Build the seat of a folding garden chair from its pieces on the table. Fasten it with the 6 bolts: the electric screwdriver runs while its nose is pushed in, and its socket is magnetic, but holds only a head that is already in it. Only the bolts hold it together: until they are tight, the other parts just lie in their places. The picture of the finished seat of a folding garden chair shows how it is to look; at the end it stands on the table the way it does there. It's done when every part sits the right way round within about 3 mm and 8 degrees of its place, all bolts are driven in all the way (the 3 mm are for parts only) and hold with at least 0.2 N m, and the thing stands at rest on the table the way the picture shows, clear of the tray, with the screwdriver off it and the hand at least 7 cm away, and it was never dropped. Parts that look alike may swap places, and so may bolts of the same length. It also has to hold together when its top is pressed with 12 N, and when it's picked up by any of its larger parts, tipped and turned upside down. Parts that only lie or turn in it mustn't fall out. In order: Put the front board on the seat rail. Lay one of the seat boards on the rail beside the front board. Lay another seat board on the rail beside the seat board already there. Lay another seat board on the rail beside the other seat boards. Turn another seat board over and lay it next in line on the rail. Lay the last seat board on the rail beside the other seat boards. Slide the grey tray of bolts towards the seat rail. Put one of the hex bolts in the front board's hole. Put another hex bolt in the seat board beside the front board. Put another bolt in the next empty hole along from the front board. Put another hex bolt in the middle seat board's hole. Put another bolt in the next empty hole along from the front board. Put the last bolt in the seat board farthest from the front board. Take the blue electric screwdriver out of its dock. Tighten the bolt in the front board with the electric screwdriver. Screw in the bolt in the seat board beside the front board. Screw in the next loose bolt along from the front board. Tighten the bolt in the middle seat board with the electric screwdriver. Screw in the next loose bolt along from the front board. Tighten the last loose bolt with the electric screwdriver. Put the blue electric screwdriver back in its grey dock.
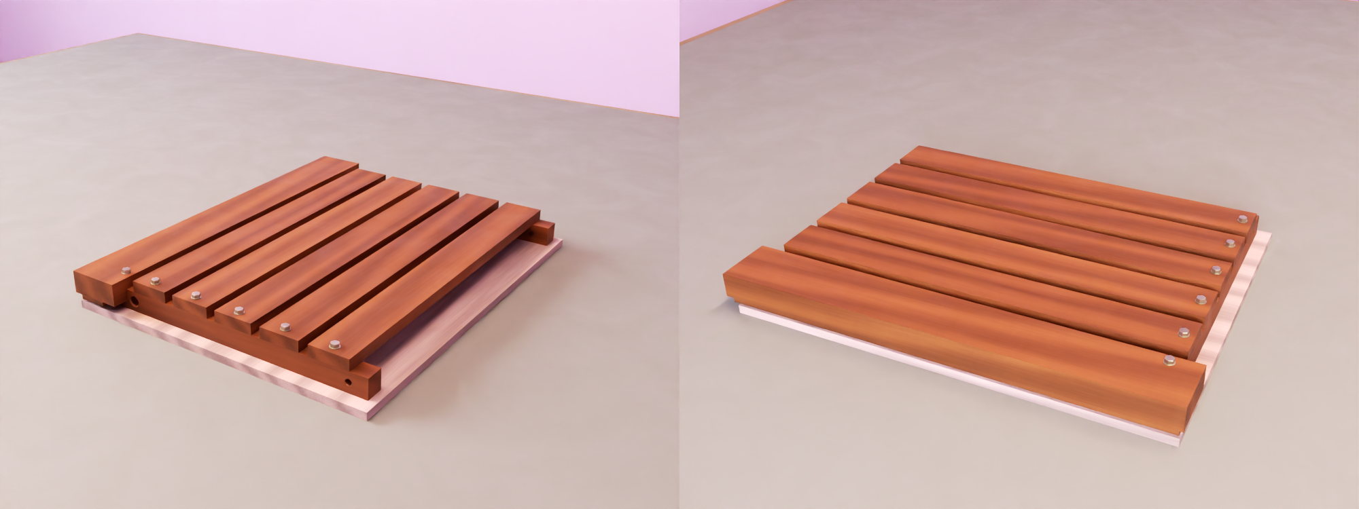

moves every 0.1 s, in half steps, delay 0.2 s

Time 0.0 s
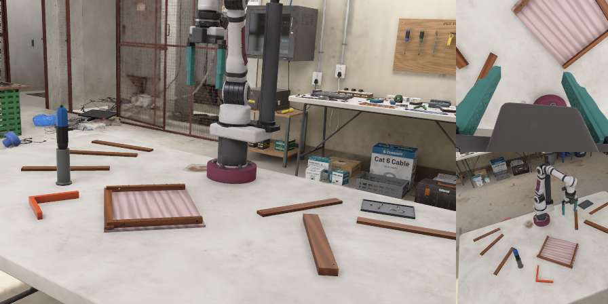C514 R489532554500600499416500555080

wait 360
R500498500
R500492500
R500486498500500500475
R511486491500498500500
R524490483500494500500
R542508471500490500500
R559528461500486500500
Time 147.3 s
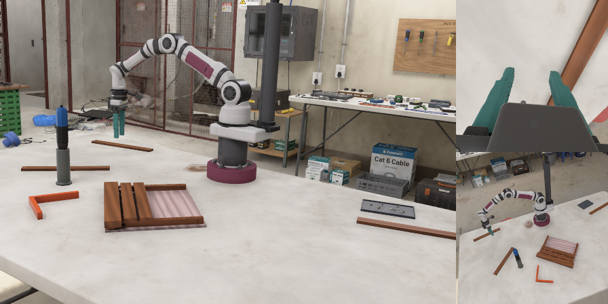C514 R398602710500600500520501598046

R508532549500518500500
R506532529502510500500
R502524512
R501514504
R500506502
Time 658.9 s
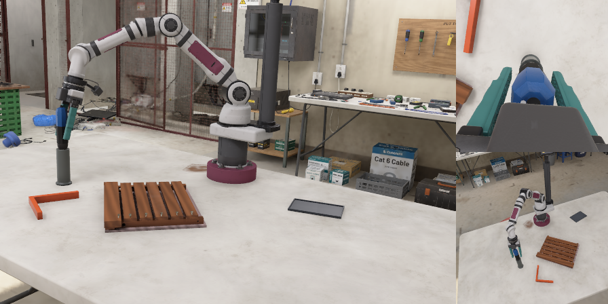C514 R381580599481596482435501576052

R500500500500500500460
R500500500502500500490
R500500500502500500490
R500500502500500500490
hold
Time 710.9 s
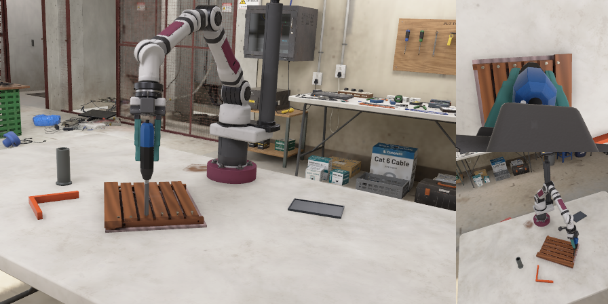C514 R459574523504596474401501489031

hold
R500508498
hold
hold
R500506500
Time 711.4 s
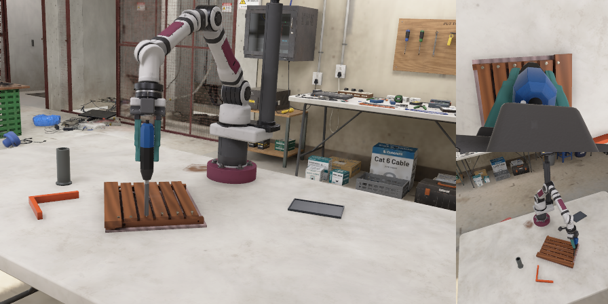C514 R459574522504596474401501489031

hold
hold
R498506500
hold
hold
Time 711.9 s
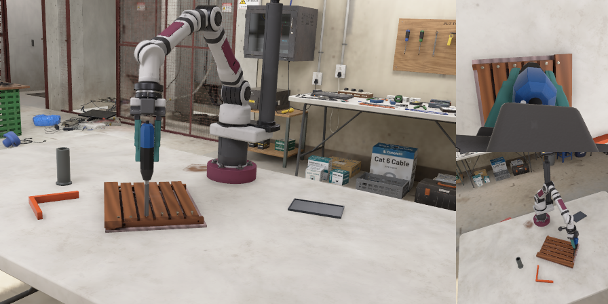C514 R459574522504596474401501489031

hold
hold
hold
R500508498
hold
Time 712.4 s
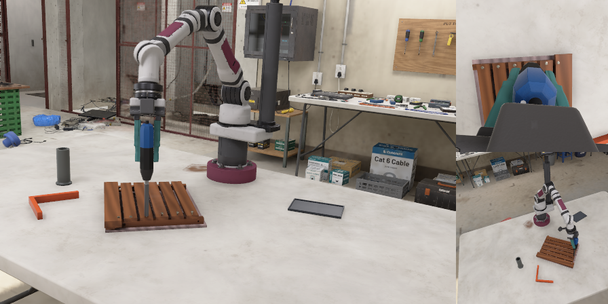C514 R459574522504596474401501489031

hold
hold
hold
hold
R500506500
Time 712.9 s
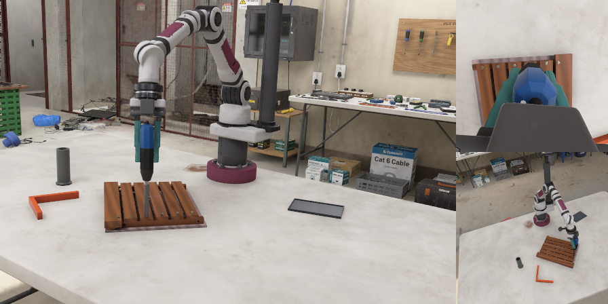C514 R459575522504596474401501489031

hold
hold
hold
hold
hold
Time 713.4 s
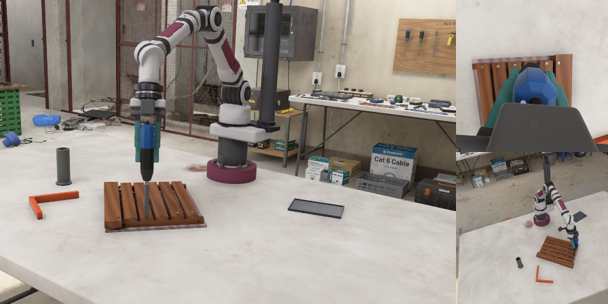C514 R459575522504596474401501488031

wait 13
R498502500
R498498500500498500500
R498494498500494500500
R498492498500492500500
R498488500498492500500
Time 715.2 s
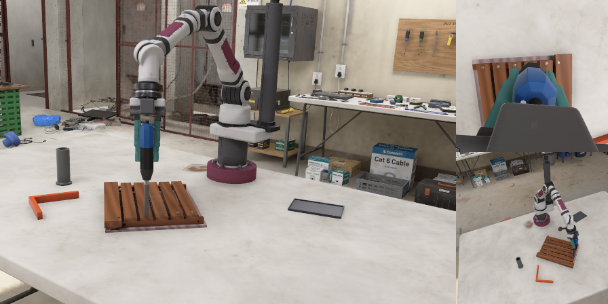C514 R459574522504596474401501488031

R498482500498494502500
R500484500
R502488500
hold
hold
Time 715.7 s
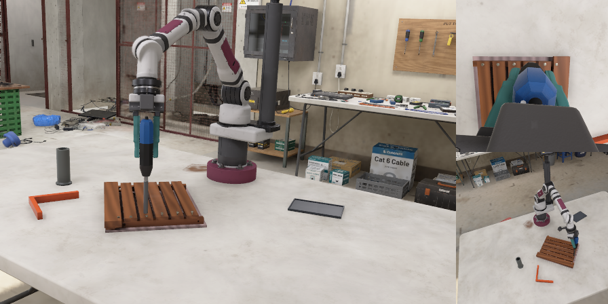C514 R458572522505596474402500482031

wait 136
R508496501500504500500
R518492504500508500500
R531492508500508500500
R539496511500506498500
R535502510
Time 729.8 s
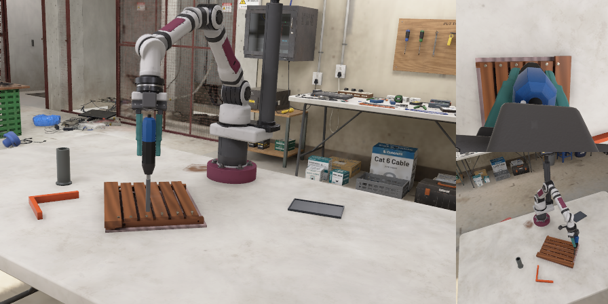C514 R460570523504596473401500485031

R523506507
R512510503502500500500
R504510500
R500510500
R500510500
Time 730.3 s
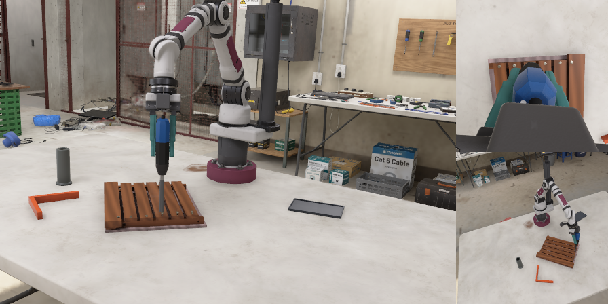C514 R468572525504596474401501488031

R500510500
R500510500
R502510500
hold
R500510500
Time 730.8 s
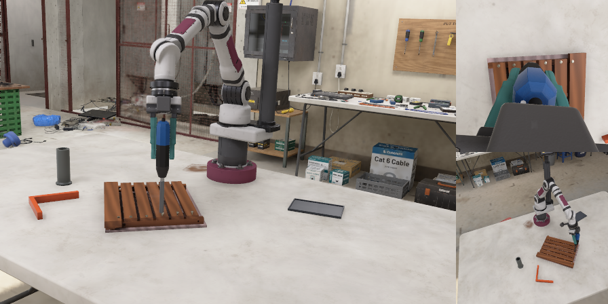C514 R468573525503597475401500488031

hold
hold
hold
hold
R500508500
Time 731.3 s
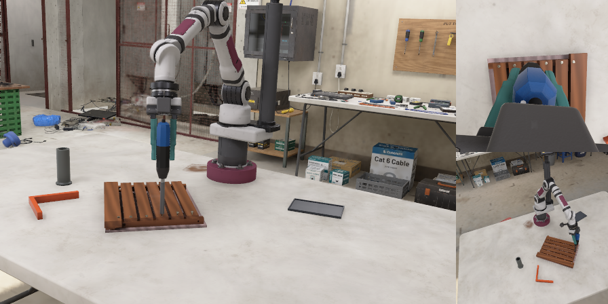C514 R468574525504596474401501488031

hold
R500508500
hold
R500508500
R500508502
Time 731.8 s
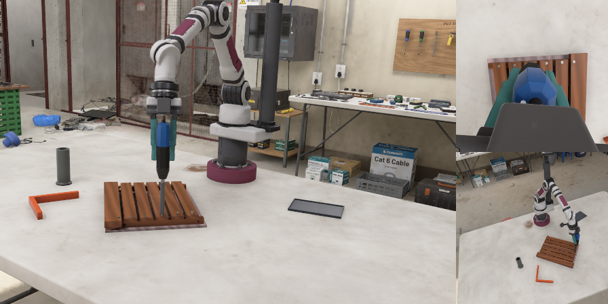C514 R468574525504596474401501488031

hold
R500508500
hold
hold
hold
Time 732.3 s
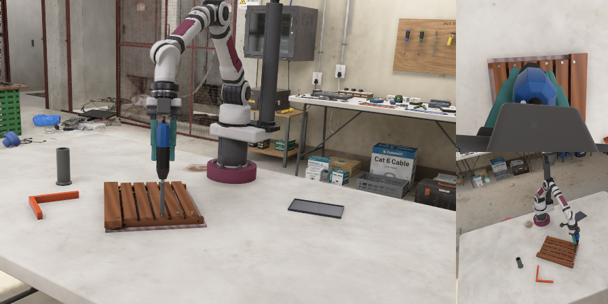C514 R468574525504596474401501488031

hold
hold
hold
hold
hold
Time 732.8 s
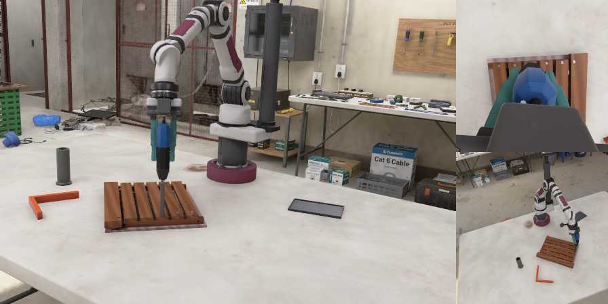C514 R468574525504596474401501488031

R500508500
hold
hold
hold
R500508500
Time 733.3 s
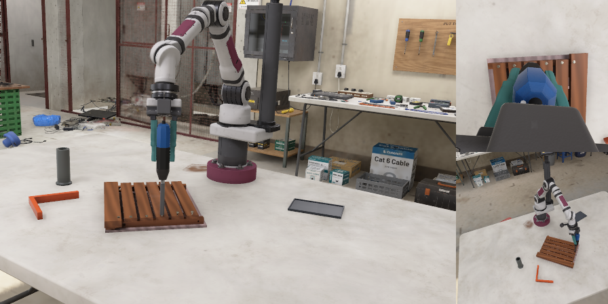C514 R468574525504596474401501488031

hold
hold
hold
hold
hold
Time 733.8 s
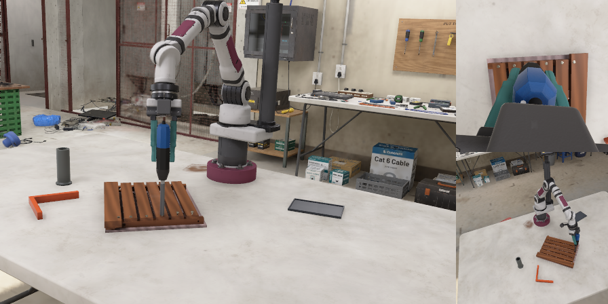C514 R468575525504596474401501488031

hold
hold
R500506502
hold
hold
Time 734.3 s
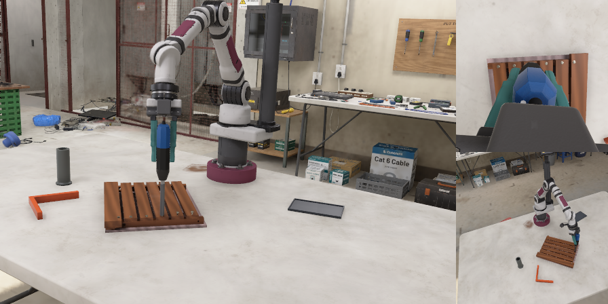C514 R468575525504596474401501488031

hold
R500508500
hold
hold
hold
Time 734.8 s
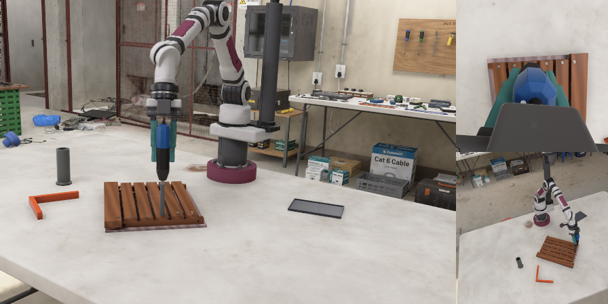C514 R468575525504596474401501488031

hold
hold
hold
hold
hold
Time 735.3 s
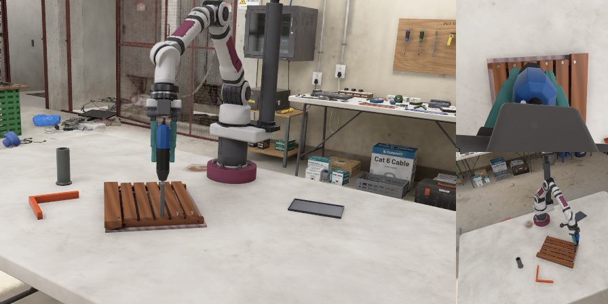C514 R468575525504596474401501488031

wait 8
R500504500
R500500500
R500498502
R500496502500496500500
R500492502500492500500
R500486500500492500500
R502482500500494500500
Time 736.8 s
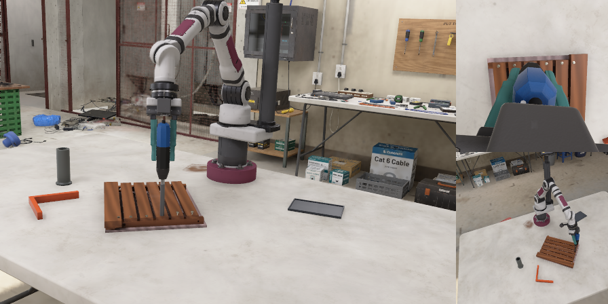C514 R468574525504596473401501486031

R502484500500496500500
R502486500
hold
hold
hold
